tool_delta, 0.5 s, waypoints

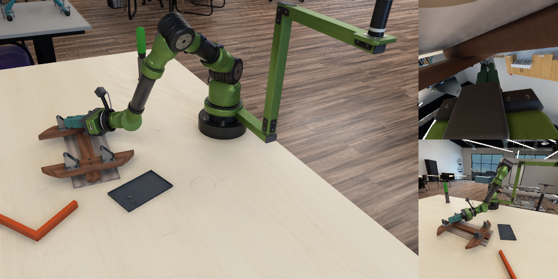R -416 604 1032, -94 22 27, -29 -6 -96, 6. Camera 674, 2 54 84, 100 -3 0

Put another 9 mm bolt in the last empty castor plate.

R503498501499500504494
